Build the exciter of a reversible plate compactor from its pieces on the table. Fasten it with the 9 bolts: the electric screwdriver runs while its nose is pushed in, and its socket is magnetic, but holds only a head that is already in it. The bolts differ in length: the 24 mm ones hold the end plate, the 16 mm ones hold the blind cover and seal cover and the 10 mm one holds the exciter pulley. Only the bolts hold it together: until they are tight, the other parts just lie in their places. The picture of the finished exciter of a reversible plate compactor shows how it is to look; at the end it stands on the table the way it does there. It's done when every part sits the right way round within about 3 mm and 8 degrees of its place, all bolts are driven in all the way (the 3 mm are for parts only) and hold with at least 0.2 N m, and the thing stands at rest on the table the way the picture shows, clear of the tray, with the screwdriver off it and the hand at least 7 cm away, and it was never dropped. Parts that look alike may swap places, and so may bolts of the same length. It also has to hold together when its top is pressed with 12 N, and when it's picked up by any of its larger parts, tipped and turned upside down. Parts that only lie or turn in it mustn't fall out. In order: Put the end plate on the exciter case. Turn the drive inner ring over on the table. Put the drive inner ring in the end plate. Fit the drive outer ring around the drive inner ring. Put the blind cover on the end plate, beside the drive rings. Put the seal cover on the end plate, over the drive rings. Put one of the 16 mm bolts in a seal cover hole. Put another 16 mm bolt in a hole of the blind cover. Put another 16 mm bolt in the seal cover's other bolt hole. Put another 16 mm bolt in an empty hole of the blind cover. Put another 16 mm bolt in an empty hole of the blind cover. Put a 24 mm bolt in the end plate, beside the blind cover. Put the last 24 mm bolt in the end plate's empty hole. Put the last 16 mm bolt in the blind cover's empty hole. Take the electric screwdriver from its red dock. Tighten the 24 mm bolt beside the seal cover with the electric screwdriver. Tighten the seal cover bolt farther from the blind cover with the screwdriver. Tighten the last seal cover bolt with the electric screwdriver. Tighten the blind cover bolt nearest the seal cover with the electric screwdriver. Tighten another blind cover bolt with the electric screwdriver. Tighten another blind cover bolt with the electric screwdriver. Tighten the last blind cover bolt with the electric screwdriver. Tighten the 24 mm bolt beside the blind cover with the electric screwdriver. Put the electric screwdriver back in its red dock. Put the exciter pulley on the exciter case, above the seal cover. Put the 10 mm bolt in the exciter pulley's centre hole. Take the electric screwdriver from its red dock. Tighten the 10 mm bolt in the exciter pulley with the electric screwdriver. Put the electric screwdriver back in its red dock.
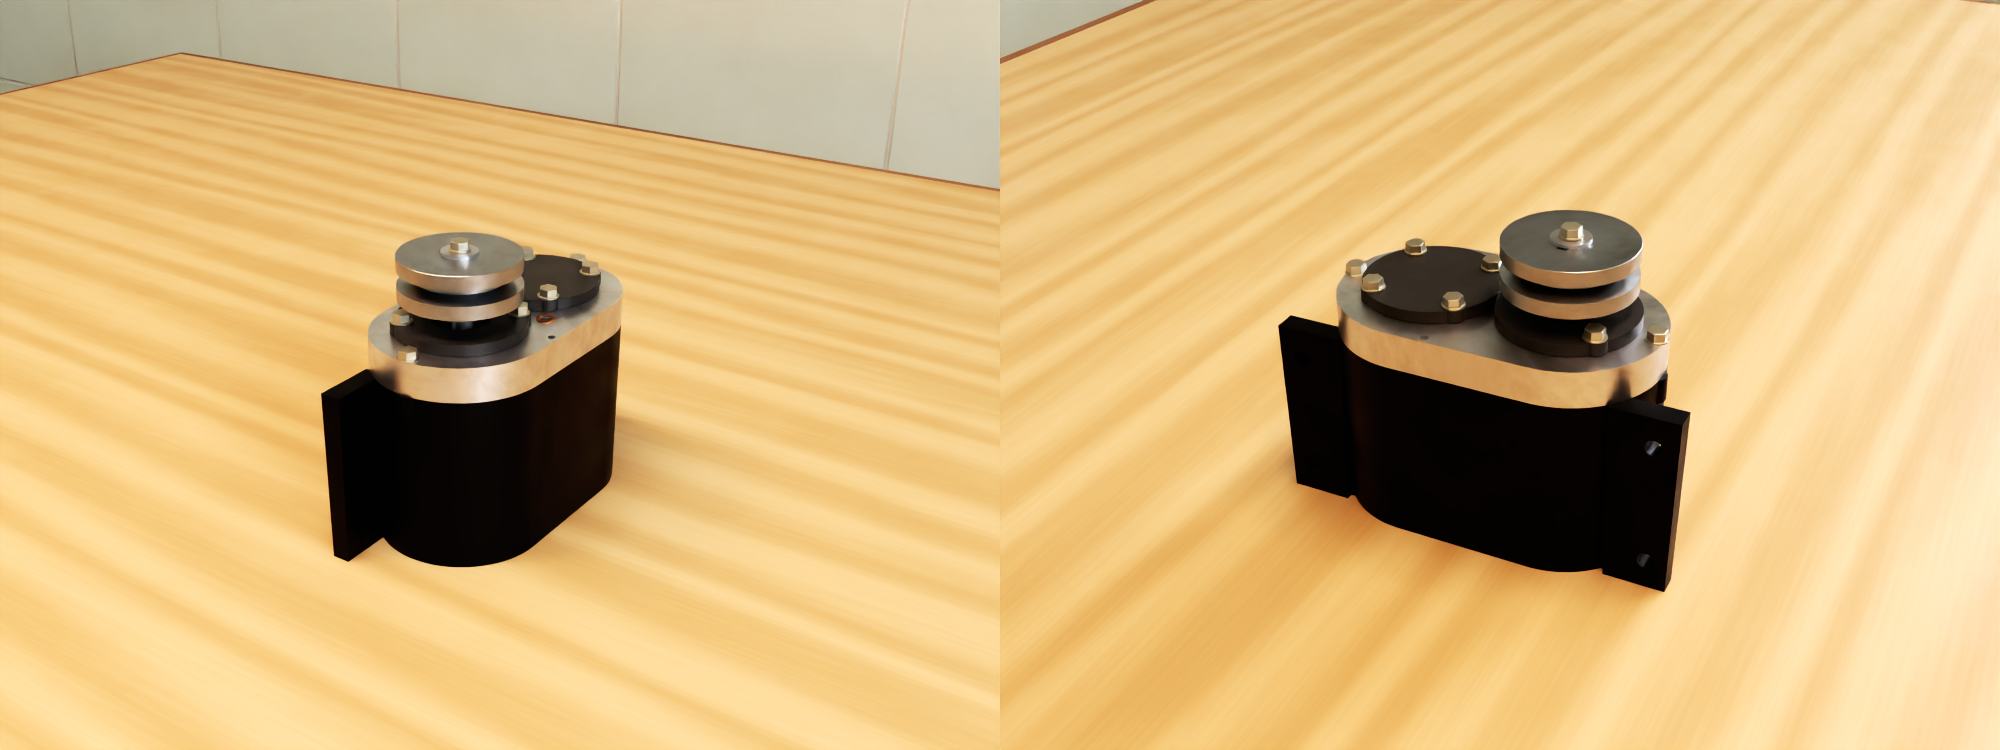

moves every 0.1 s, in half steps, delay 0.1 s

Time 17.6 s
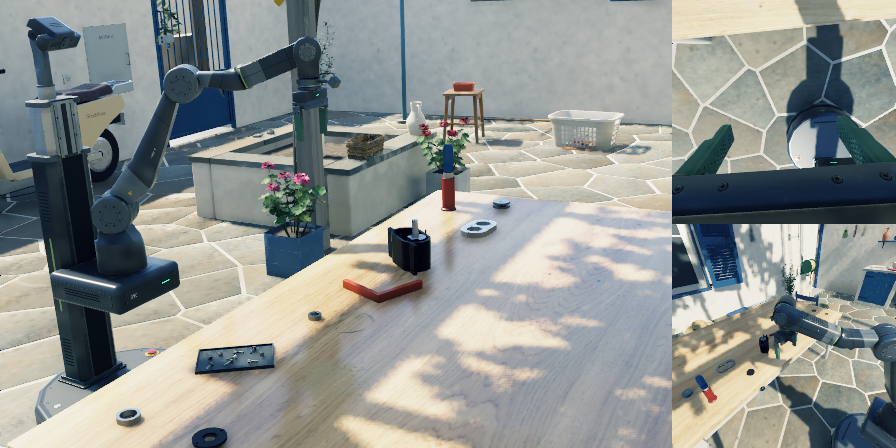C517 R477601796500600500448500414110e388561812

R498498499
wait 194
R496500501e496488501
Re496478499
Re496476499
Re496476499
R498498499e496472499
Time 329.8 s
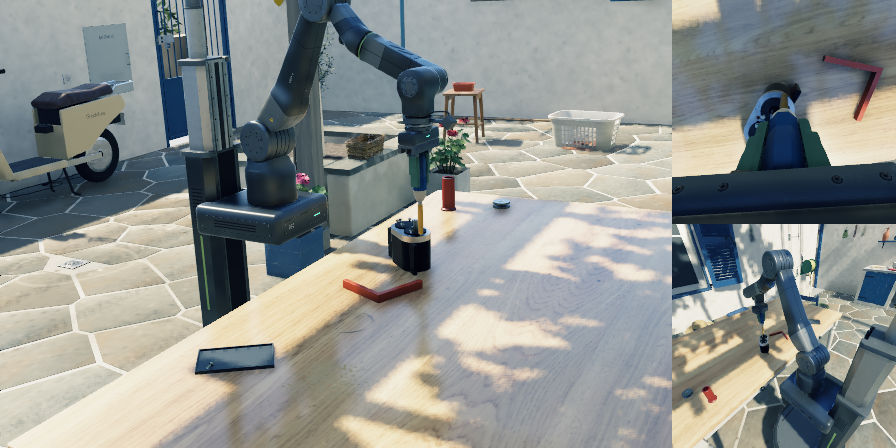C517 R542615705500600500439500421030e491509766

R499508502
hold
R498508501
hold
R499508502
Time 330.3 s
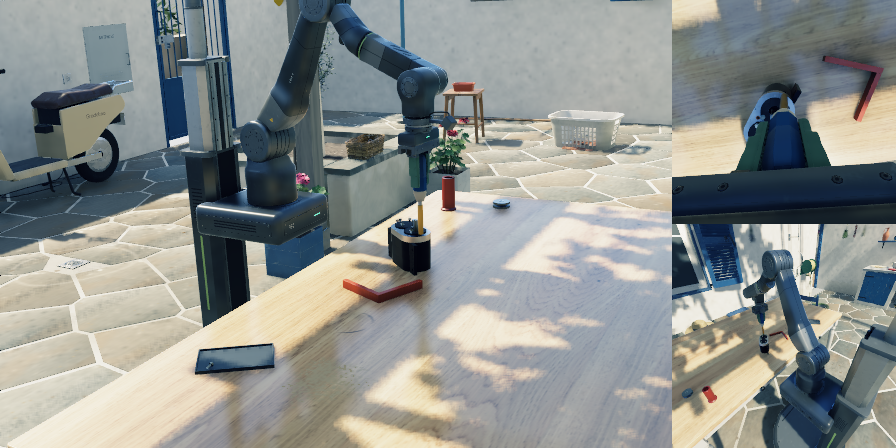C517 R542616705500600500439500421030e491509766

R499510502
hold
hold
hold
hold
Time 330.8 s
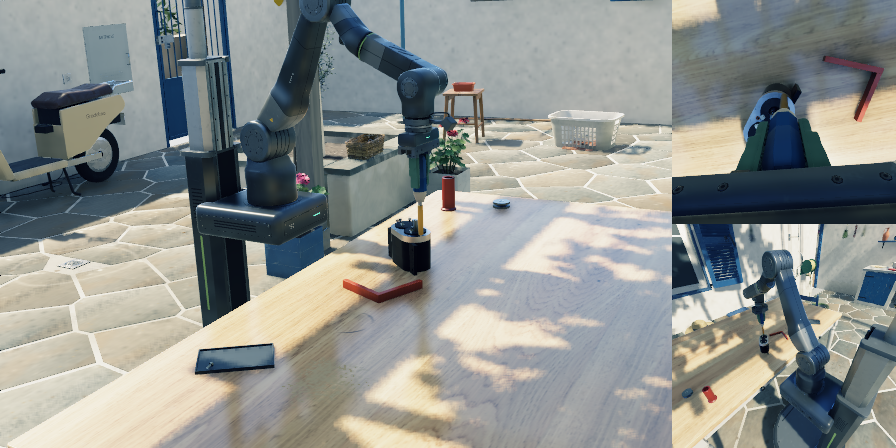C517 R542616705500600500439500421030e491510766

hold
R499508502
R499510502
hold
hold
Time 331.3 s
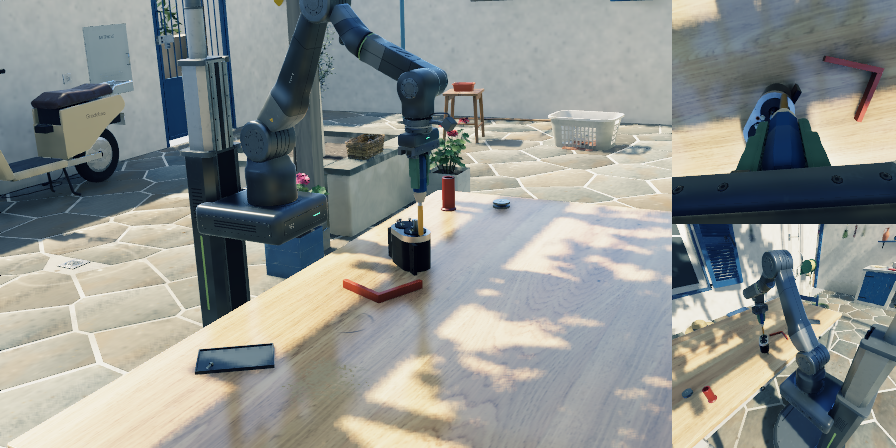C517 R542616705500600500439500421030e491510766

hold
hold
hold
R500508500
hold
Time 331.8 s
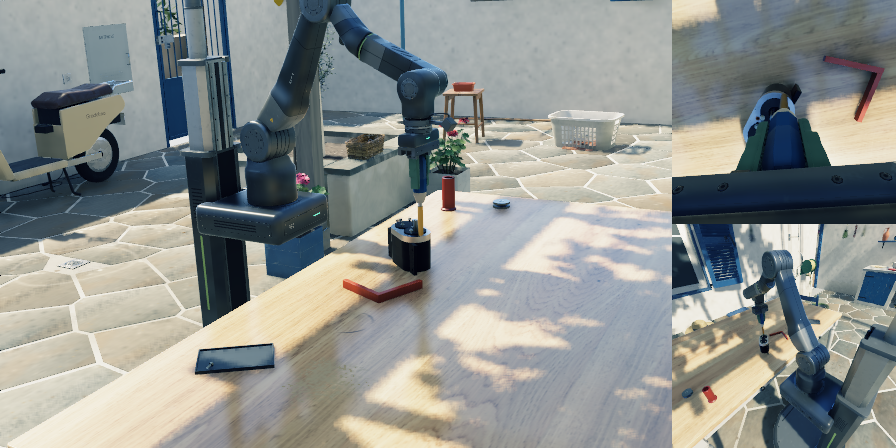C517 R542617705500600500439500421030e491510765

R498508501
R499508502
R499508502
hold
hold
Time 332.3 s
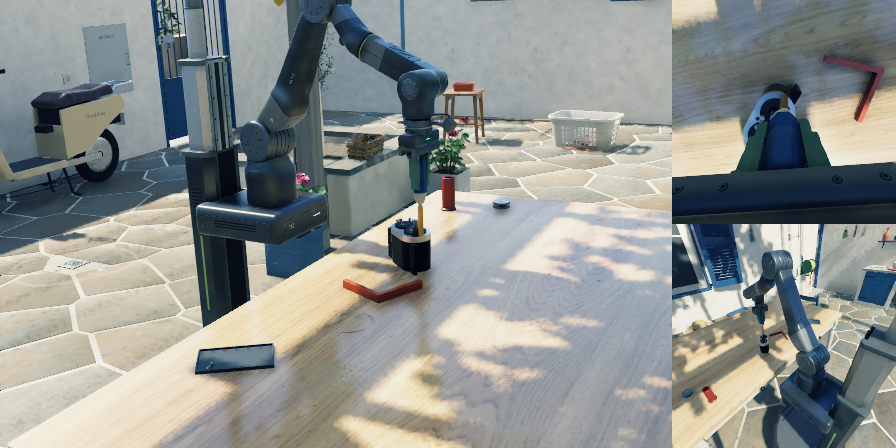C517 R542617705500600500439500421030e491510765

R498510501
hold
hold
hold
R499508502
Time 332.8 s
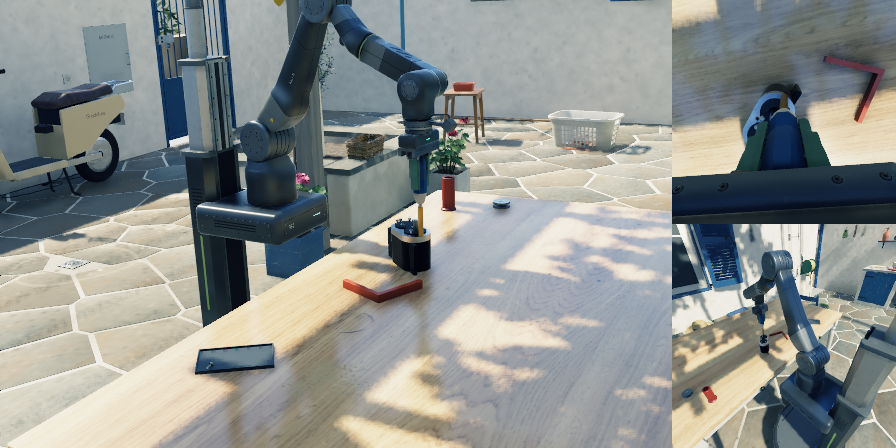C517 R542617705500600500440500420030e491510765

hold
R499504502
R499494502
R499482502
R497474503
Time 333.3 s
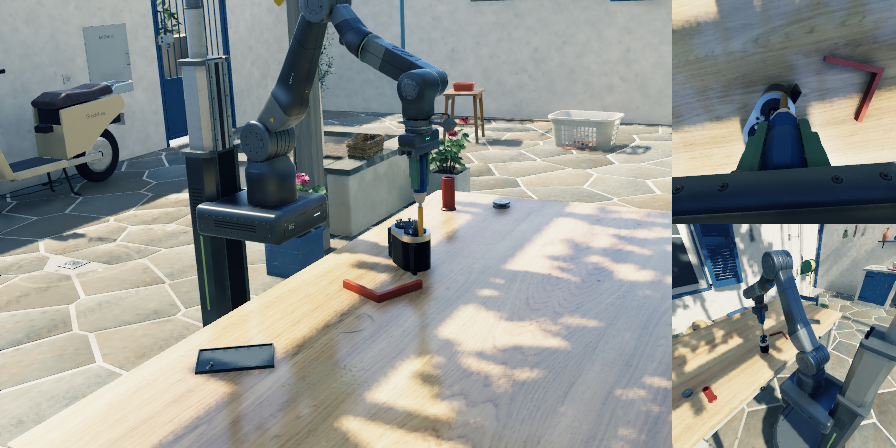C517 R542616705500600500439500421030e491509766

R493466504
R485472506
R481484507
R485496506
R493502504
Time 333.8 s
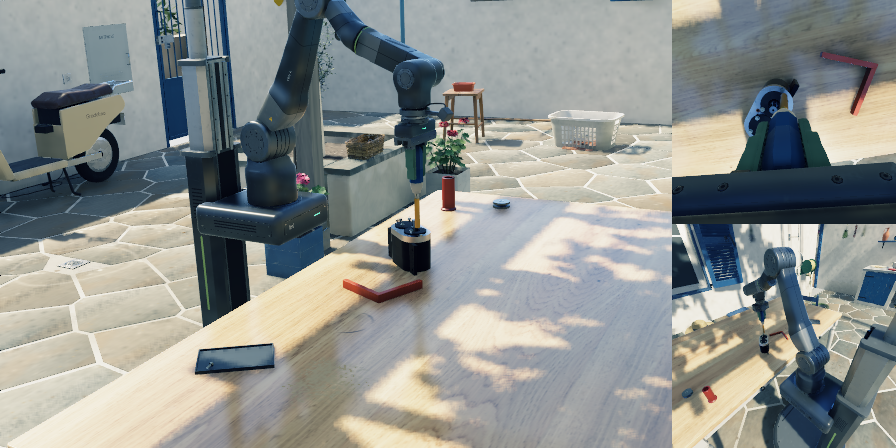C517 R539611706501600500439500421030e487507768

hold
hold
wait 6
R497498503
R491498507
R484498511
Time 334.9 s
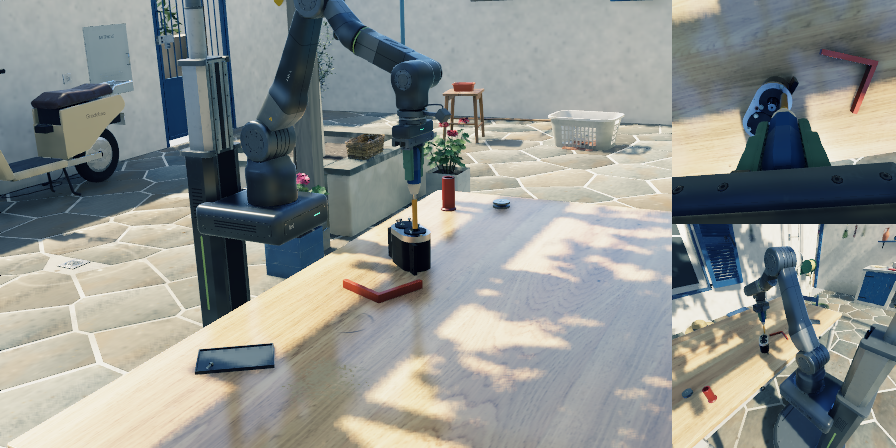C517 R539612706500600500439500421030e487507768

R486498510
R492500508
R497502505
R499502502
R498502501
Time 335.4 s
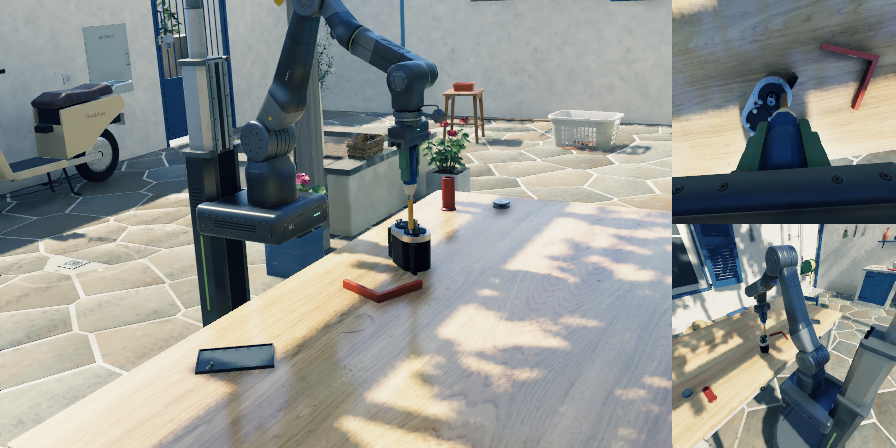C517 R537612708500600500439500421030e486506769

R498504501
R498506501
R500506500
hold
hold
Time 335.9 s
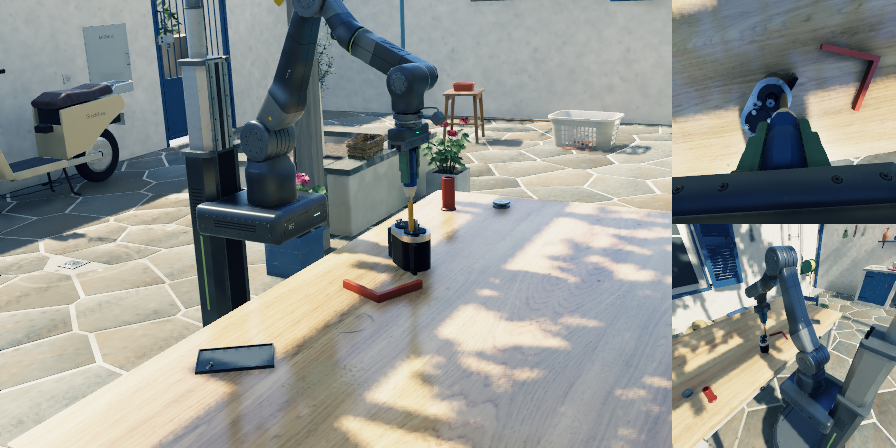C517 R537614707500600500439500421030e486506769

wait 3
R499504502
R499508502
hold
R499506502
R499508502
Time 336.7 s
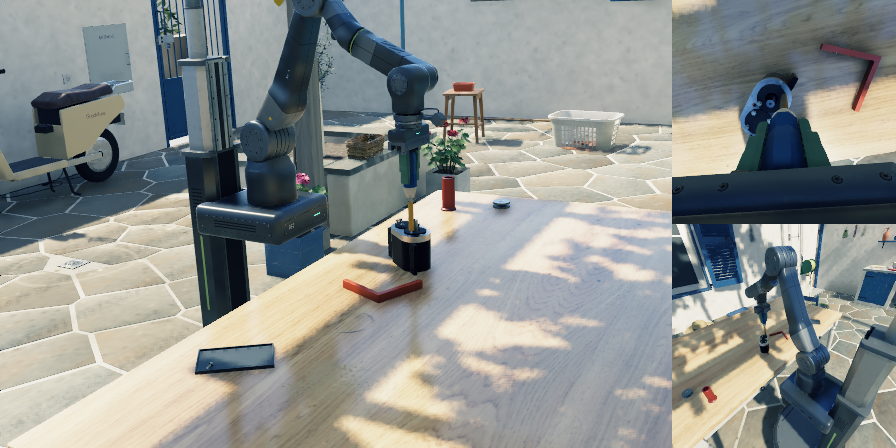C517 R537614708500600500439500421030e486506769

hold
R499508502
R499508502
hold
R498508501
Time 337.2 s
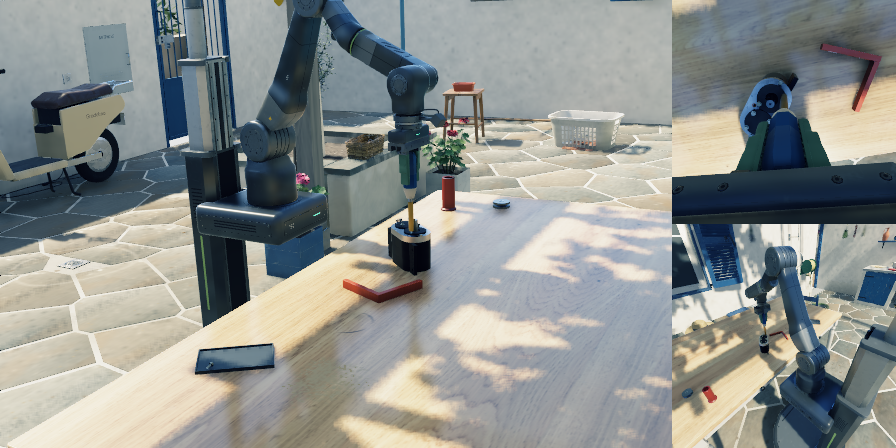C517 R537614708500600500439500421030e487506768

R498510501
hold
hold
hold
hold
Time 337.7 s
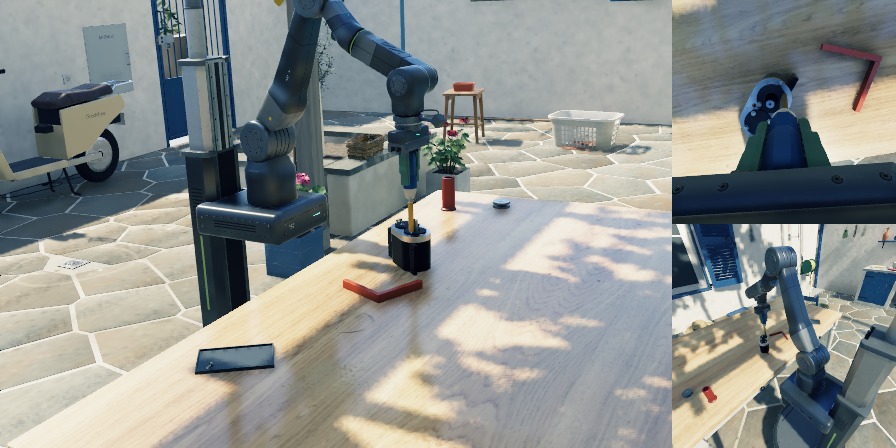C517 R536615707501600500439500421030e487507768

R499510502
hold
hold
hold
hold
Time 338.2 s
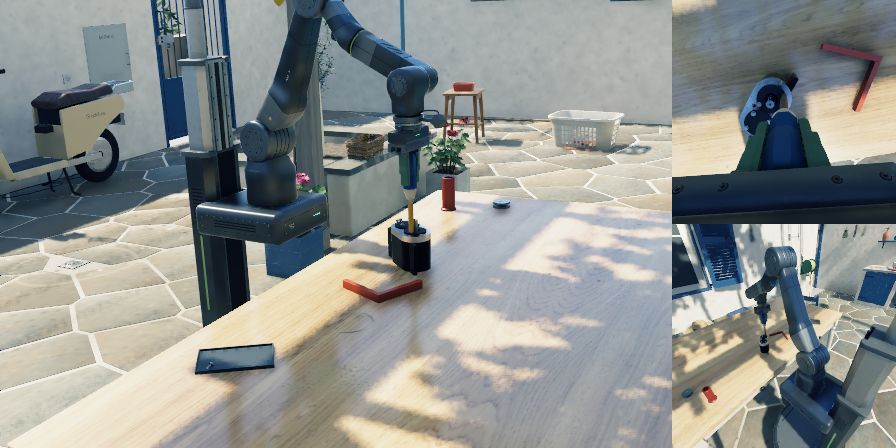C517 R537615708500600500439500421030e487507768

hold
R499510502
hold
hold
hold
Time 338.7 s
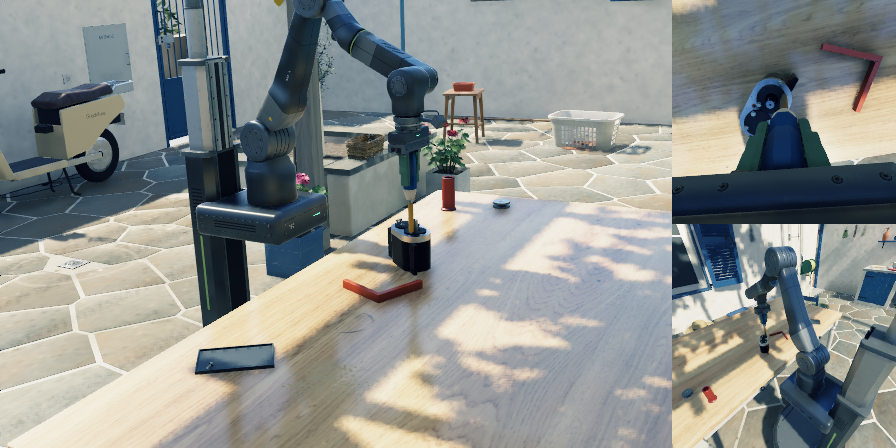C517 R537615708500600500439500421030e487507768

R499510502
hold
hold
hold
R499510502
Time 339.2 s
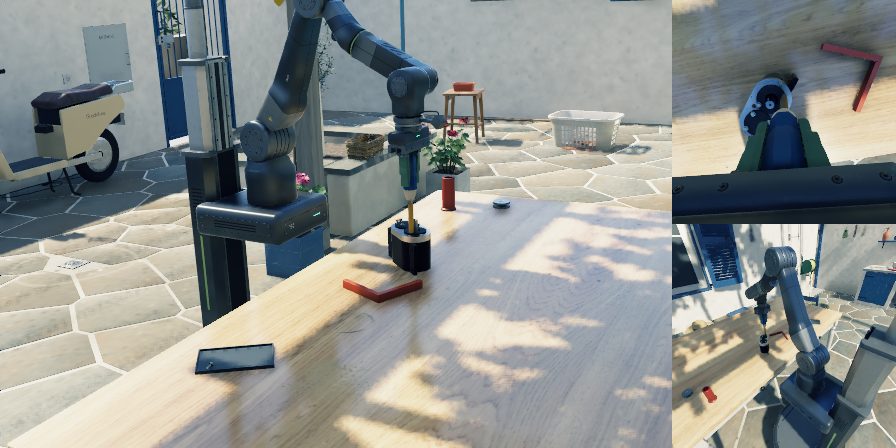C517 R537616708500600500439500421030e487507768

hold
hold
hold
R499510502
hold
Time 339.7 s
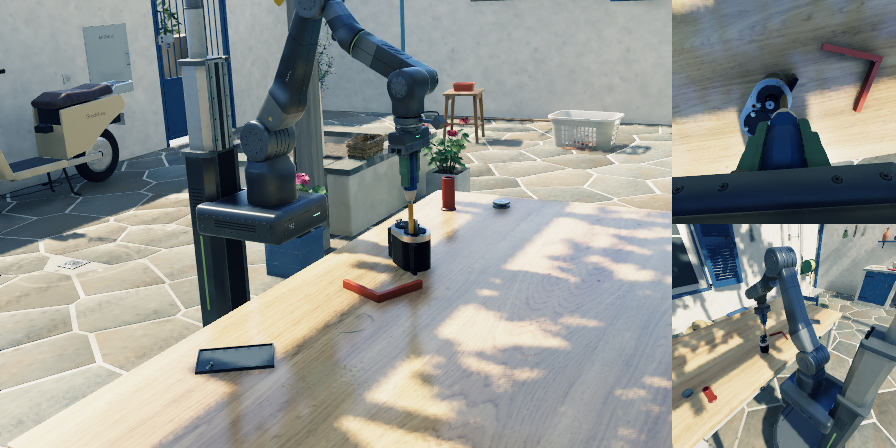C517 R537616708500600500439500421030e487507768

hold
R499510502
hold
hold
hold
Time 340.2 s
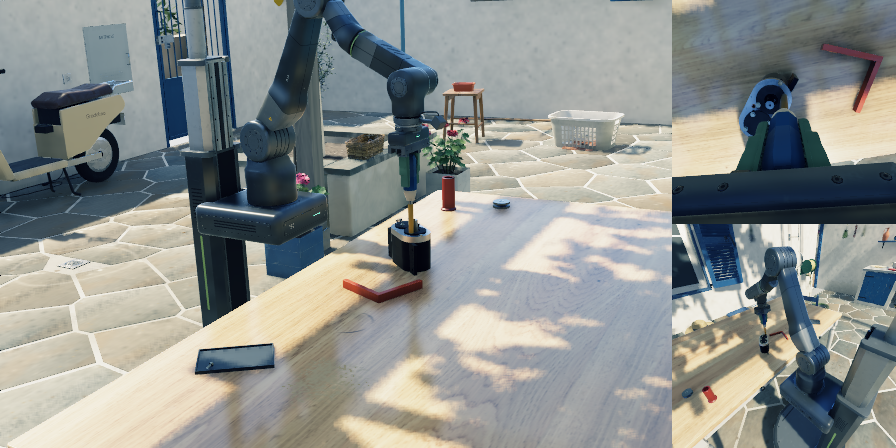C517 R537616707500600500439500421030e487507768

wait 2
R499506502
R501490502
R500472500
R498456501
R499444504
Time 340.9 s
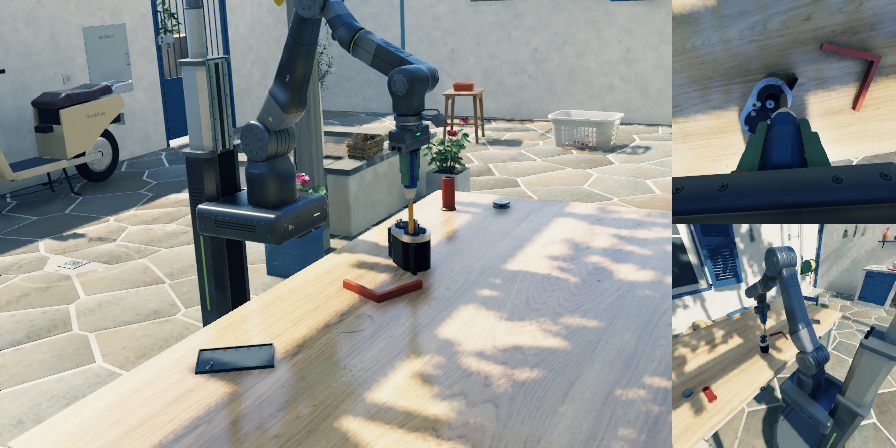C517 R537612707500600500439500421030e485506769

R507454517
R520470528
R531486539
R534502540
R521520532
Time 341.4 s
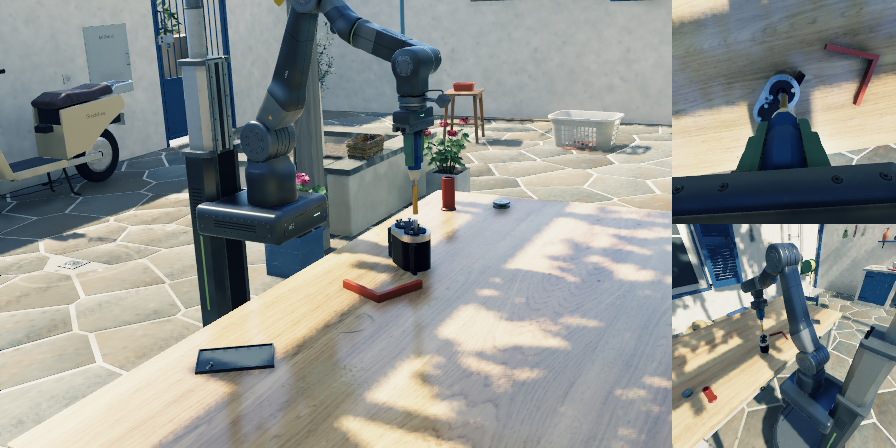C517 R541604712500600500439500421030e484504773

R507532517
R500532506
R499522502
R499510502
R499500502
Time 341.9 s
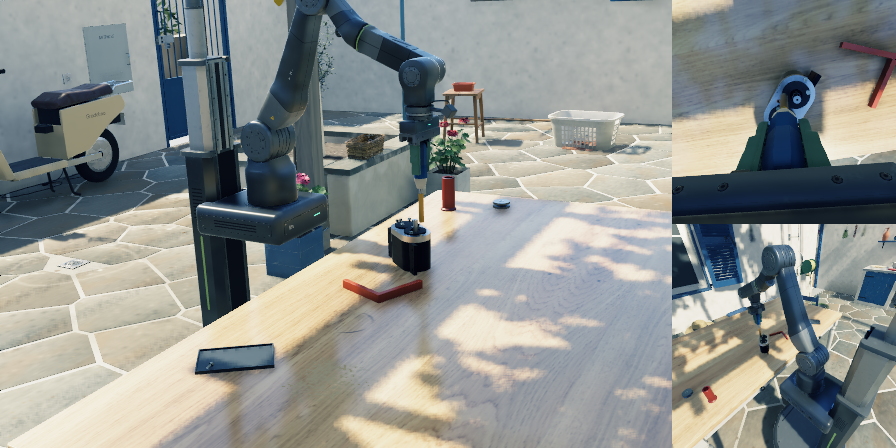C517 R544611717500600500439500421030e488505773

hold
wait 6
R497498503
R489496507
R486496510
R490498509
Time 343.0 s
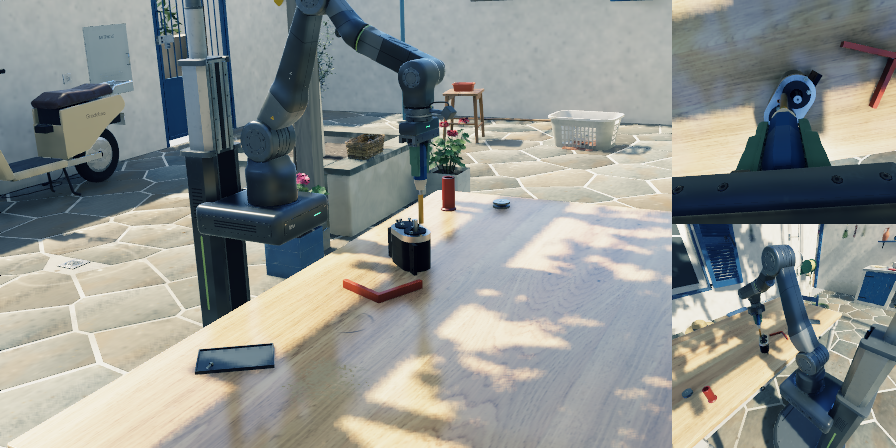C517 R543612717500600500439500421030e487505774

R495500505
R497502503
R496502501
R498502501
R498504501
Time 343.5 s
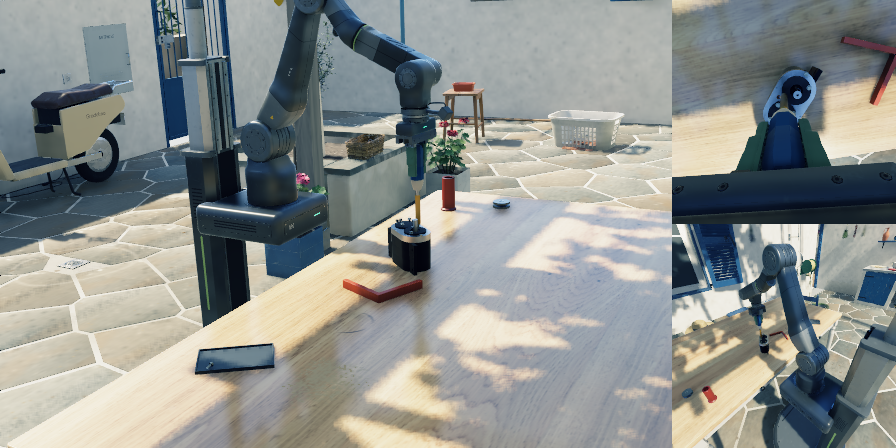C517 R542613718500600500439500421030e486504774

R498508501
R498506501
hold
hold
hold
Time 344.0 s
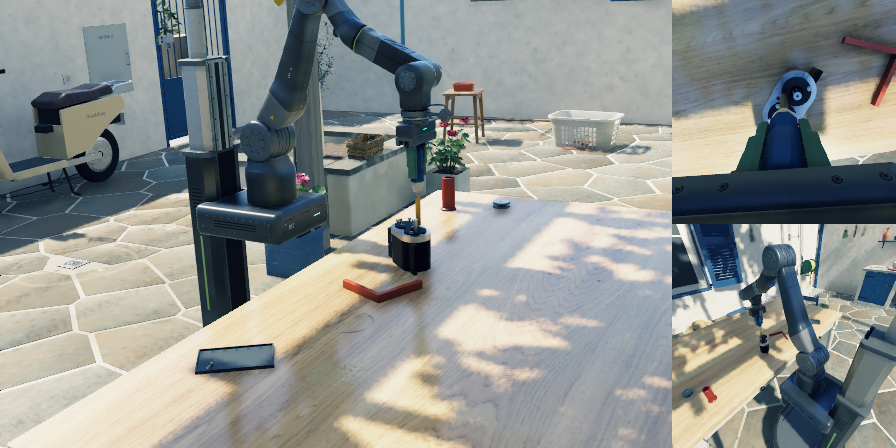C517 R542614718501600500439501421030e487505774

hold
hold
R499506502
hold
R499506502
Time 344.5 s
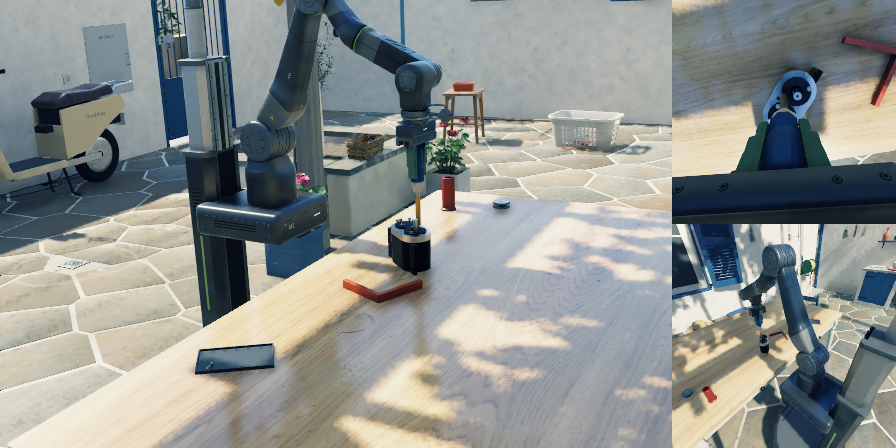C517 R542614718501600500439500421030e487505774

R498506501
R498508501
hold
hold
R499508502
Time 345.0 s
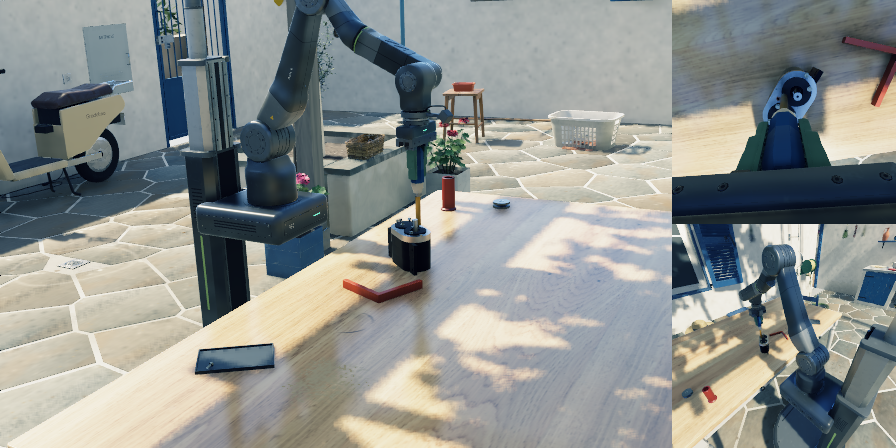C517 R542614718500600500439500421030e487505774

hold
hold
hold
R498508501
hold
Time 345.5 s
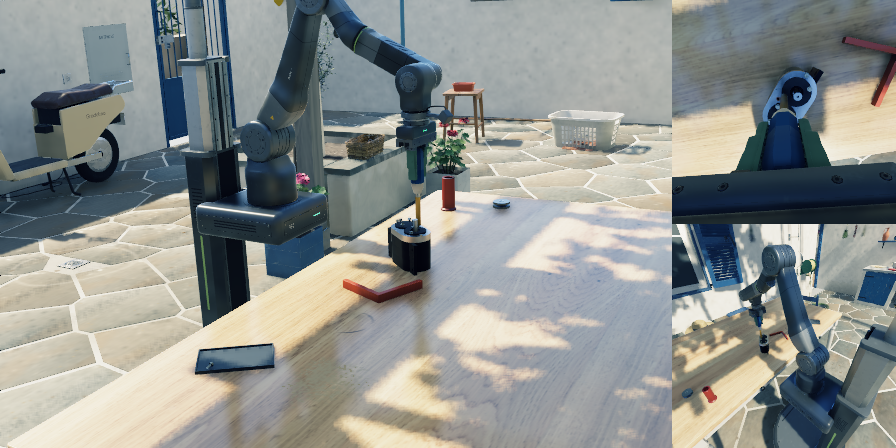C517 R542614718500600500439500421030e487505774

hold
hold
R499508502
hold
hold
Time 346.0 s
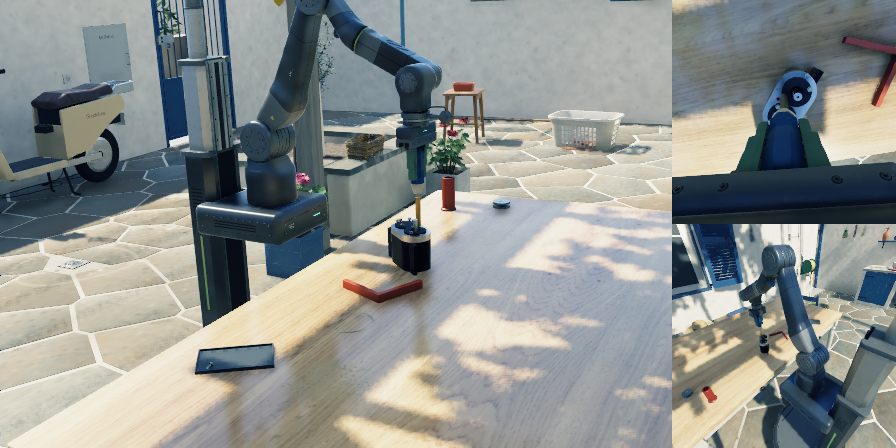C517 R542615718500600500439500421030e488505774

hold
R498508501
hold
hold
hold
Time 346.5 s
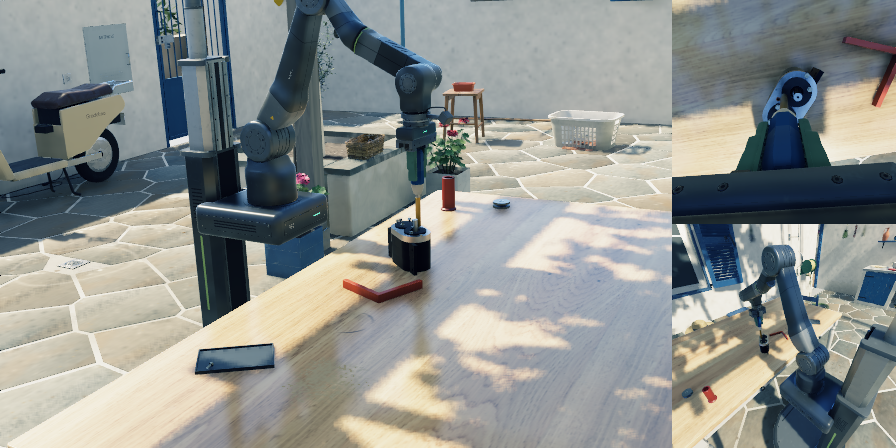C517 R542615718501600500439500421030e488505774

R498508501
hold
hold
R499508502
hold
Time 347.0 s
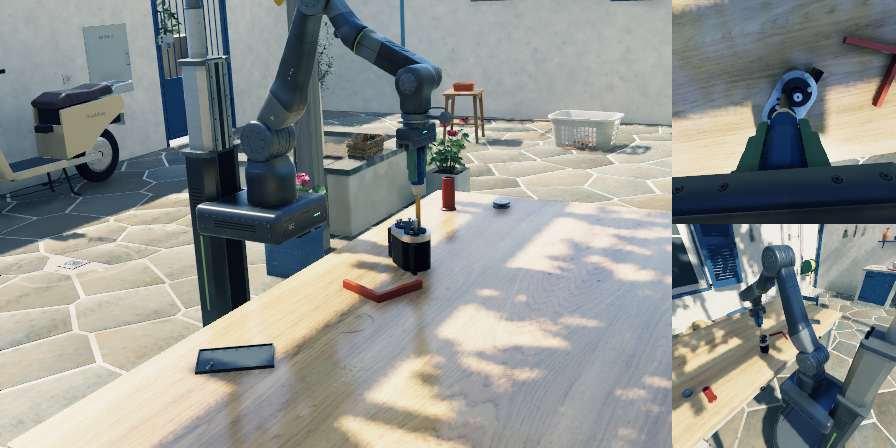C517 R542615718501600500439500421030e488505773

hold
hold
R498508501
hold
hold
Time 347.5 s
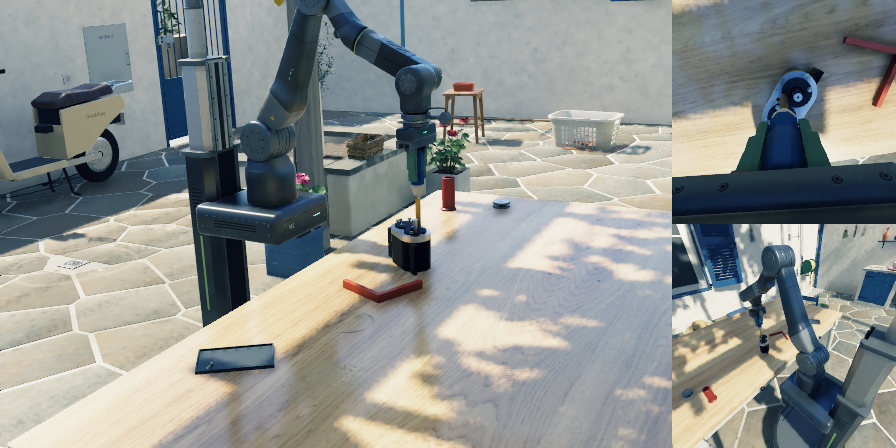C517 R542616718500600500439500421030e488505773

hold
hold
R499508502
hold
hold
